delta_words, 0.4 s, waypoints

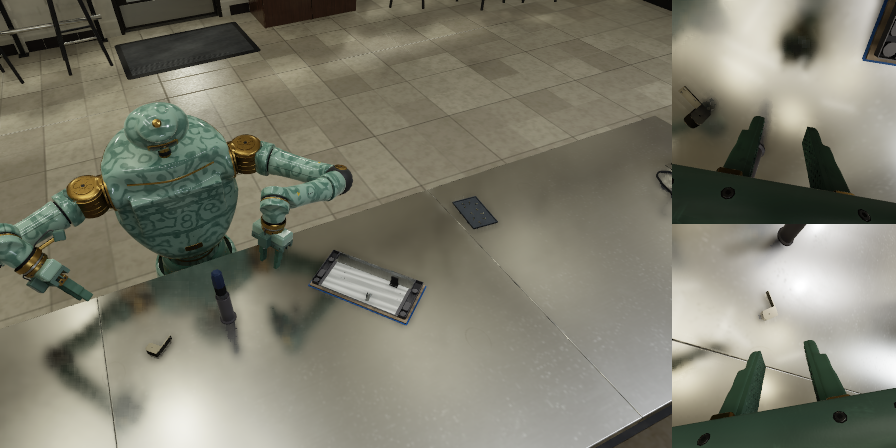R -637 938 764, 55 84 -2, 74 -50 -45, 40. L -216 1066 988, -16 98 -11, 83 8 -55, 40. Base. Camera 1192, -2 68 73, 100 2 0

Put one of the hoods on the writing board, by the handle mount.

L left 99 up 10 away 2 tipnear 4 cw 25 tipleft 1
